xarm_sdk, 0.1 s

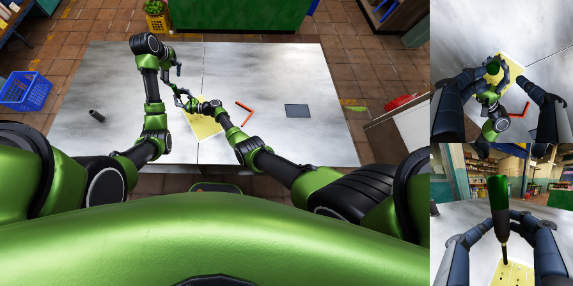R 639 244 884, 64 77 0, 77 -63 10, 23, tips 0 -20 145, 12 20 146, -12 20 146. L 652 242 989, 4 0 -100, 87 -49 4, 50, tips 0 34 145, 12 -33 146, -12 -33 146. Base. Camera 91 4 1577, 36 2 -93, 6 -100 0
right.set_servo_cartesian([639.4, 244.3, 884.4, 88.9, -84.5, 141.7])
right.set_gripper_position(154)
right.move_thumb(0.0, -20.3, 144.8)
right.move_index(11.5, 19.7, 146.3)
right.move_middle(-11.5, 19.7, 145.8)
left.set_servo_cartesian([652.2, 242.0, 989.0, 178.0, -1.3, 60.4])
left.set_gripper_position(335)
left.move_thumb(0.0, 33.9, 144.8)
left.move_index(11.5, -32.8, 146.0)
left.move_middle(-11.5, -32.8, 146.3)
base.move(0.0, 0.0, 0.0)

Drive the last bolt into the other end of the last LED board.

right.set_servo_cartesian([620.3, 258.7, 879.5, 90.2, -72.8, 140.3])
right.set_gripper_position(53)
right.move_thumb(0.0, 0.0, 136.7)
right.move_index(11.5, 0.8, 138.5)
right.move_middle(-11.5, 2.5, 139.1)
left.set_servo_cartesian([652.7, 242.4, 1033.2, 173.8, -4.6, 60.6])
left.set_gripper_position(339)
left.move_thumb(0.0, 33.8, 144.9)
left.move_index(11.5, -32.7, 146.1)
left.move_middle(-11.5, -32.9, 146.4)
